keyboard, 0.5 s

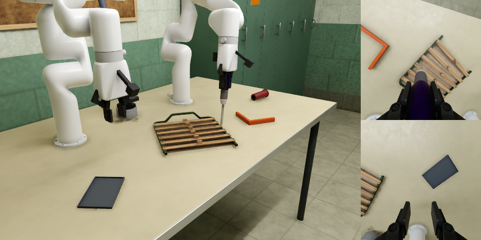R -197 292 813, 0 100 0, -68 0 -73, 40. L 176 301 1164, -5 99 -14, -54 -14 -83, 36. Camera 512, -1 37 93, 100 2 0

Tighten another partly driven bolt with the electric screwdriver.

L> a5 r6 s35 i6 l3 x36
